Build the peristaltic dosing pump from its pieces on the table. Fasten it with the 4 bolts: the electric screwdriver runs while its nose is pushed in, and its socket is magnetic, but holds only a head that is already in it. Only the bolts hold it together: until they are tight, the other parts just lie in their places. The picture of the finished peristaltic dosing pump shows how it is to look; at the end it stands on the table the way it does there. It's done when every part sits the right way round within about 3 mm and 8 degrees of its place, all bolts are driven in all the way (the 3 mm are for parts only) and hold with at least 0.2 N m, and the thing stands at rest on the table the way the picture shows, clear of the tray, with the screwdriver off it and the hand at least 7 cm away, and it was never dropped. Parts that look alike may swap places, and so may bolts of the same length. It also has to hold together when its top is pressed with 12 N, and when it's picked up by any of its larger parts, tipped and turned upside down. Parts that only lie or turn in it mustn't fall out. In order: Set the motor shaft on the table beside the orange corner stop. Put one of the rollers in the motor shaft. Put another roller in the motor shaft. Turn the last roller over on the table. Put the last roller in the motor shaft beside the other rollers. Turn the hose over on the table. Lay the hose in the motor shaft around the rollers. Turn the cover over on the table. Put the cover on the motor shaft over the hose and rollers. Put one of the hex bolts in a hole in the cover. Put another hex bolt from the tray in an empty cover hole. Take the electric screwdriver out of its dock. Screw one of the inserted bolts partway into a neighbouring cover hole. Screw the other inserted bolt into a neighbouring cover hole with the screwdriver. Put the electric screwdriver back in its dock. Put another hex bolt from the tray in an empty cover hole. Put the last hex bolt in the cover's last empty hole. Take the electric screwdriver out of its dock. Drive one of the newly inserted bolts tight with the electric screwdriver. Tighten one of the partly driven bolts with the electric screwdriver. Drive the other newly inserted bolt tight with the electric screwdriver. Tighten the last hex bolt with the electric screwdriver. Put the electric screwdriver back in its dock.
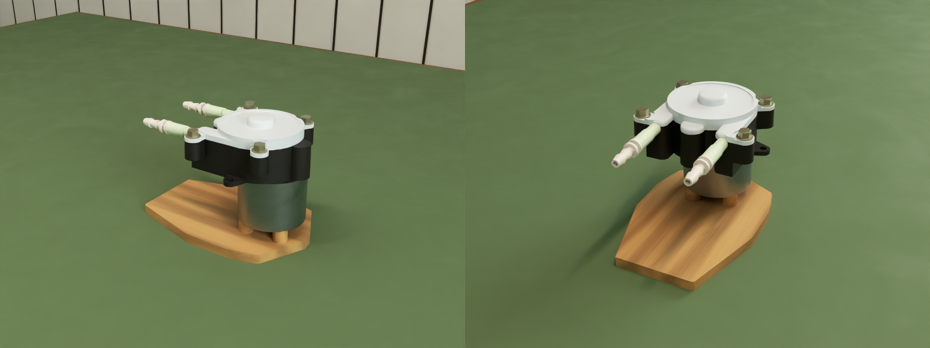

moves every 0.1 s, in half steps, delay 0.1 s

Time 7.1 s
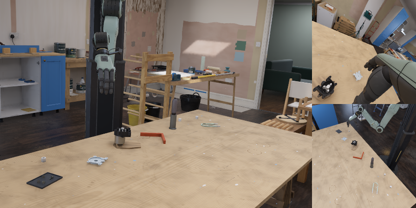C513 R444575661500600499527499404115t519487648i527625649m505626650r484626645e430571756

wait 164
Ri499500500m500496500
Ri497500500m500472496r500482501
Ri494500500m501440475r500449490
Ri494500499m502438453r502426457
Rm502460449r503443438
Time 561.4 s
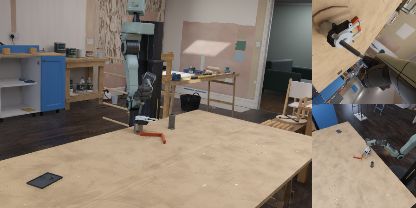C513 R473594725428506430568525432000t544575624i527547579m507546579r487543572e468634843

hold
R500498500501502498500
hold
hold
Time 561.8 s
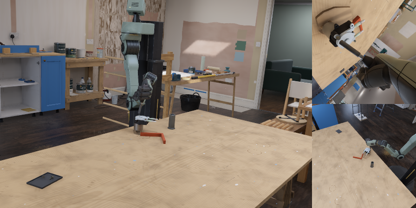C513 R473594725426505432566526430000t544575624i526547579m507547579r487543572e468634843

hold
Ri501509490
hold
hold
hold
Rm500509493
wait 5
Ri502509491
hold
hold
Rr500508492
Ri501509490
hold
hold
hold
hold
Rr499508493
R502502501
R506510500501500498500
R506512500
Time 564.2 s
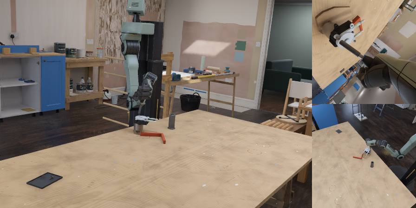C513 R473594725426506432566526430000t544575624i527547579m507546579r487543572e468634843

R503506499i500509490
R498502499
R496502499
R497502501
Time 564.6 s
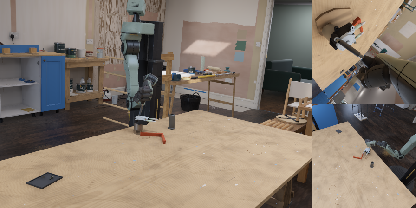C513 R474596725426506432566526430000t544575624i526547580m507546579r487543572e468634844

R497502503
R497500503
R497500503
R497500503
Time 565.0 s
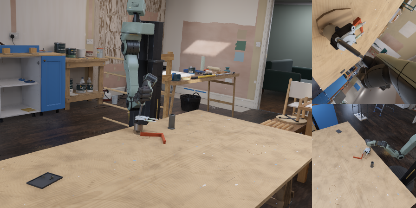C513 R473596725426506433566526430000t544575624i526547579m507546579r487543572e468634844

R497500503r499509494
R497500503i501509490
R496500505
R493500506499500497500
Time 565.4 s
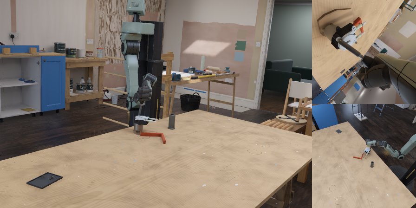C513 R473596726426506433566526430000t544575624i526547580m507547579r487543572e468635844

R488500508494500493500
R487500512490498492500r499508493
R488498515490498492500
R488498515491498490500
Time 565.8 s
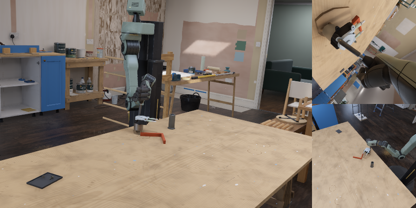C513 R471596728426507433567519428000t544575624i526547580m507547579r487543572e466636847

R488500515489498490500i502508490
R488498515488500491500
R488498515490500492500
R490500509492498493500
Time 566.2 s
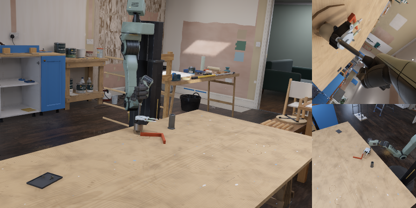C513 R468596731427507432568507427000t544575624i527547580m507547579r487543572e463637853

hold
R499500502
Ri501508489
hold
Rr500508493
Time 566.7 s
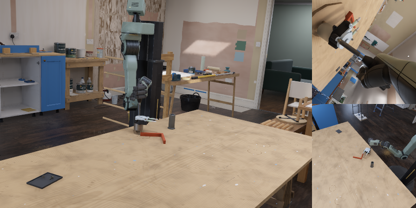C513 R467596732428506431569501428000t544575624i527547579m507547579r487543572e462638856

hold
Ri500508490
hold
hold
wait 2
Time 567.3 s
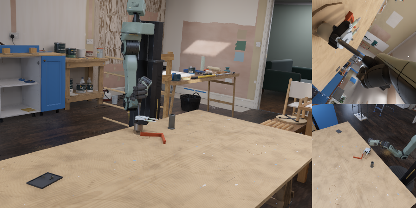C513 R467596732428506431569501428000t544575624i527547579m507547579r487543572e462638856

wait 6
Rr499508493
hold
hold
hold
hold
Ri501508489
hold
R501500498502492501500
R505502491502478501500
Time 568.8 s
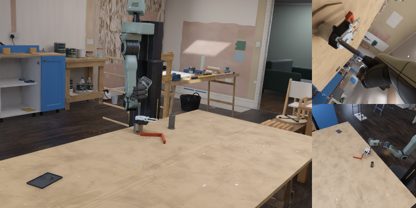C513 R467596732428506431569501428000t544575624i527547579m507547579r487543572e462638856

R508502490500470500500
R510502489500466500500
R512502490502466501500
R512502490502466501500
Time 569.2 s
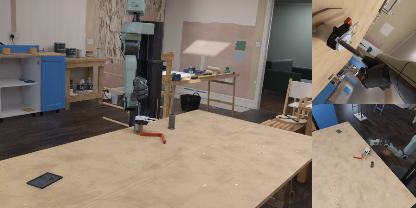C513 R470596729442506419582501442000t544575624i527547579m507546579r487543572e459638858

R512504490500466500500
R514504492500468500500r499509494
R514502492500468500500
R515504493500466500500
